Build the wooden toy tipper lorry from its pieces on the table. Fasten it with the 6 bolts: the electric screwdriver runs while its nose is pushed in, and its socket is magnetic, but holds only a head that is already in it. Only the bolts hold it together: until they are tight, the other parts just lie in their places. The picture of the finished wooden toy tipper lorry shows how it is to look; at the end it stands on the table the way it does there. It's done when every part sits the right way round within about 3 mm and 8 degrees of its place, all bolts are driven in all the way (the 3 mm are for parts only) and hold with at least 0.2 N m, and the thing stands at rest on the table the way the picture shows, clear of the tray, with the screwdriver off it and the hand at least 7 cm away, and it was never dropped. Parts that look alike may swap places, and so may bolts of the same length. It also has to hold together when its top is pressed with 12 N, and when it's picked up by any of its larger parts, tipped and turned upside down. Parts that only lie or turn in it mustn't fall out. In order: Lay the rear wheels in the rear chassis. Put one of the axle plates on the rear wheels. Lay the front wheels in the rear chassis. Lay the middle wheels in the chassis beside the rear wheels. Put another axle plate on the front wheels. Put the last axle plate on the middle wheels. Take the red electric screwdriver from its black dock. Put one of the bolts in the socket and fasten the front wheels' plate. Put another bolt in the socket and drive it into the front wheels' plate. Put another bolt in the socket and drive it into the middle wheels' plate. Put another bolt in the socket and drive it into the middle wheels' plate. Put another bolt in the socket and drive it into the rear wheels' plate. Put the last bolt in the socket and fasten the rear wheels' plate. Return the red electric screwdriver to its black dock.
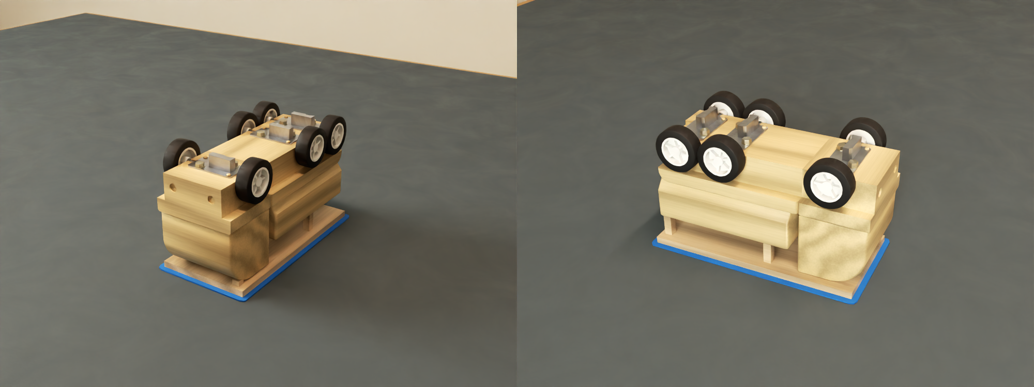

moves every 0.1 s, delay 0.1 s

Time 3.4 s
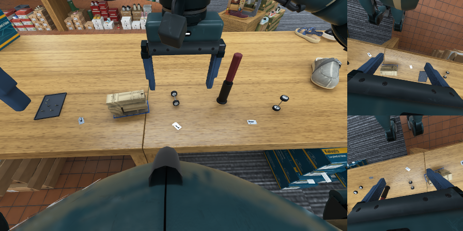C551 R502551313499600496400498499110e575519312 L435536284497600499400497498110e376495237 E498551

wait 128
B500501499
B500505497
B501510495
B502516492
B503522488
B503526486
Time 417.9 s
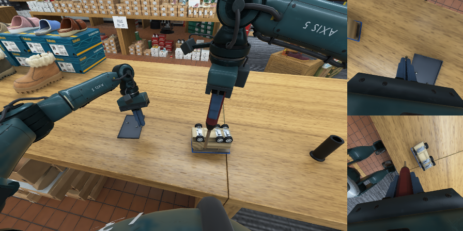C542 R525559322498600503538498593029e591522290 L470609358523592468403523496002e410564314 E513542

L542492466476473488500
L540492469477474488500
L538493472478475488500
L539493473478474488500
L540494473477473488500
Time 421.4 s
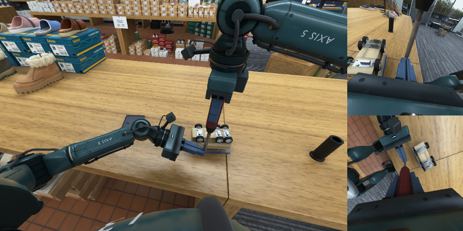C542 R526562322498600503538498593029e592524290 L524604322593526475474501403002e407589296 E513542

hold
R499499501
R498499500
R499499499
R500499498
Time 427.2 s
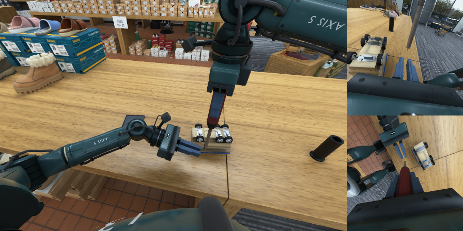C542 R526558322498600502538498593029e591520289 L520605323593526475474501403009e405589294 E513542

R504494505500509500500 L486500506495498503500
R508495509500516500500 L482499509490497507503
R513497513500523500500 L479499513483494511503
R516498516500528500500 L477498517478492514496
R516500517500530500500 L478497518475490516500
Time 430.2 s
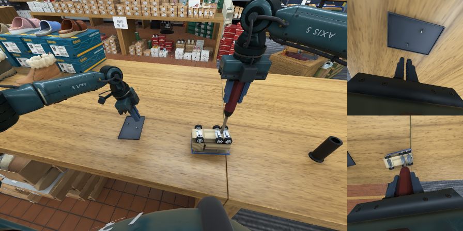C542 R545566341502600502600498493029e595522287 L460611367525597504502495600007e399551310 E513542

L499511501500498500500
L500507501
hold
hold
hold
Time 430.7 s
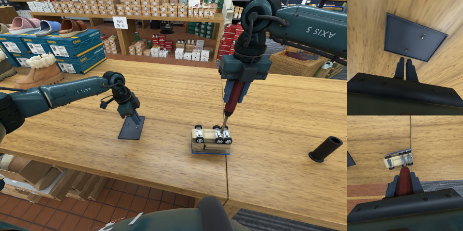C542 R545566341502600502600498493029e595522287 L459617368524597504498496600007e400553311 E513542

hold
hold
hold
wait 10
R500500500
R500502500
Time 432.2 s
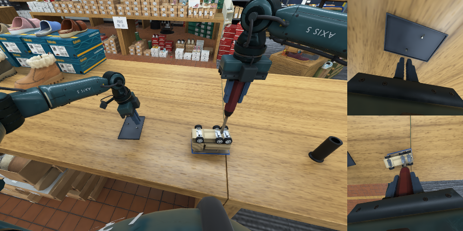C542 R545566341502600502600498493029e595522287 L460617368524597504498496600007e400553311 E513542

R500504500
R500504500
R500503499
R499502499
hold
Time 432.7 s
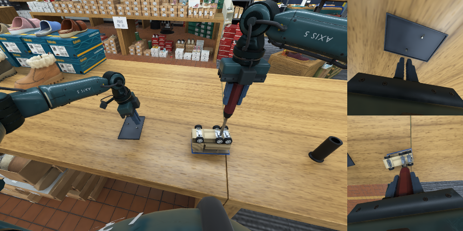C542 R545568341502600502600498494029e595523287 L460617368524597504498496600007e400553311 E513542

R500500500
hold
R500499500
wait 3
R500500500
R500503500
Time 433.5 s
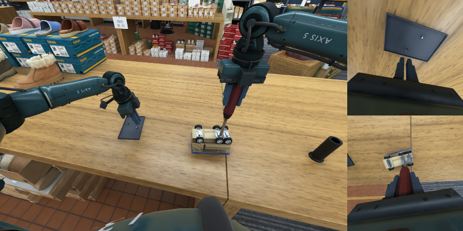C542 R545568341502600502600498493029e595523287 L460617368524597504498496600007e400553311 E513542

R500506500
R500508500
hold
hold
R500505500
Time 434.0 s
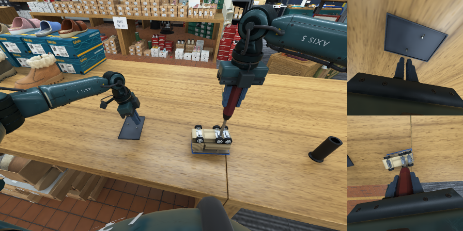C542 R545570341502600502600498494029e595524288 L460617368524597504498496600007e400553311 E513542

R500506500
hold
hold
hold
hold
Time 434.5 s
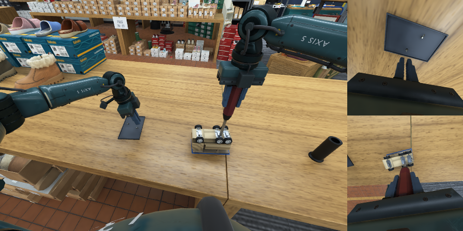C542 R545570341502600502600498493029e595524288 L460617368524597504498496600007e400553311 E513542

hold
R500506500
hold
hold
hold
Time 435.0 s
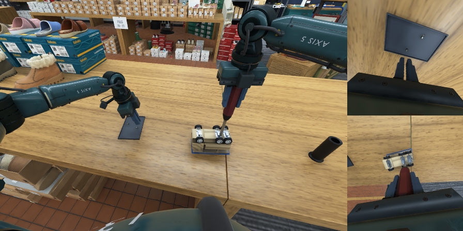C542 R545570341502600502600498494029e595524288 L460617368524597504498496600007e400553311 E513542

hold
R500506500
hold
hold
hold
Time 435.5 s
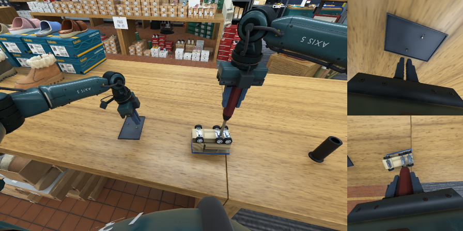C542 R545570341502600502600498494029e595524288 L460616368524597504498496600007e400553311 E513542

R500506500
hold
hold
R500506500
hold
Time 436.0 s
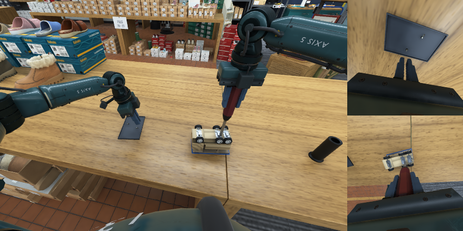C542 R545570341502600502600498494029e595524288 L460616368524597504498496600007e400553311 E513542

hold
R500506500
hold
hold
R501506500
